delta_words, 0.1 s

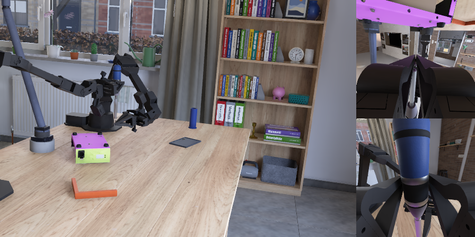R -225 232 1635, 61 -8 79, 79 0 -61, 34. L -226 398 1629, -74 10 -66, 67 1 -74, 2. Camera 1298, 2 22 98, 100 -7 0

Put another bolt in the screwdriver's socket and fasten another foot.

R down 1 tipaway 0 close 4 L right 0 tipaway 0 close 2
